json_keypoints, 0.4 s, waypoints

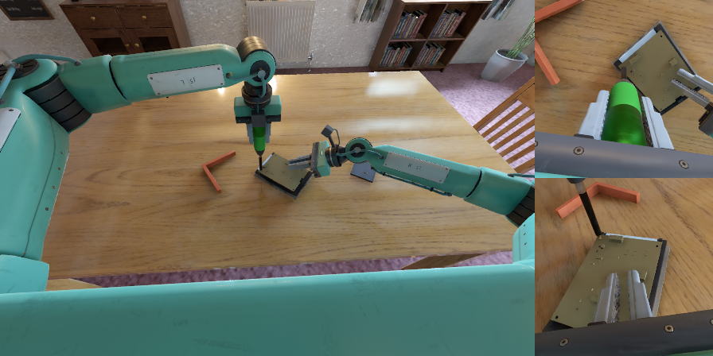R 564 -115 49, 23 84 -50, 97 -26 1, 11. L 560 -5 177, 0 -1 -100, 1 -100 1, 35. Base. Head -3 54. Camera 129 -5 583, 58 -3 -81, -5 -100 0
{"right": {"points": [536.6, -215.5, 108.6, 548.9, -111.2, 48.6, 578.6, -119.1, 48.8]}, "left": {"points": [560.3, -4.7, 296.5, 560.6, -32.7, 176.7, 560.1, 21.9, 176.4]}, "base": [0.0, 0.0, 0.000], "head": [-0.054, 0.944]}

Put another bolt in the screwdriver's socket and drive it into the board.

{"right": {"points": [536.5, -215.5, 108.7, 548.7, -111.1, 48.7, 578.4, -119.0, 48.9]}, "left": {"points": [559.2, -5.7, 296.1, 559.3, -16.4, 176.1, 559.1, 3.6, 176.0]}}
